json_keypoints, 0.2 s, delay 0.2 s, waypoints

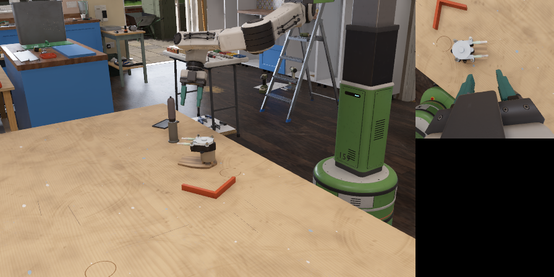R 773 -86 205, 31 25 -92, 77 -63 9, 51. Base. Camera 1453 1291 645, -45 -82 -36, -87 49 -4
{"arm": {"points": [735.9, -116.0, 315.2, 746.1, -63.5, 202.2, 800.8, -107.6, 208.6]}, "base": [0.0, 0.0, 0.000]}

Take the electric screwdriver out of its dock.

{"arm": {"points": [757.3, -175.4, 346.6, 744.1, -143.1, 225.9, 811.4, -174.6, 233.2]}, "base": [-0.1, 0.4, 0.000]}
